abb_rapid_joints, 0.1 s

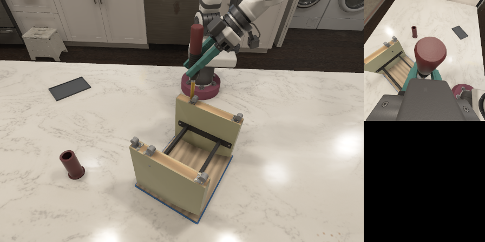R joints -19 0 120 -69 87 92, 298 -69 292, 10 -66 -75, -99 -16 0, 29. Camera 796 -96 610, -69 2 -72, -1 100 4
MoveAbsJ [-18.5,0.1,120.5,-68.7,87.2,92.0], vmax, fine, tool0;
g_MoveTo 29.4;

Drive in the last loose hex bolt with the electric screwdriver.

MoveAbsJ [-18.3,0.1,120.9,-68.4,86.4,92.6], vmax, fine, tool0;
g_MoveTo 0.1;
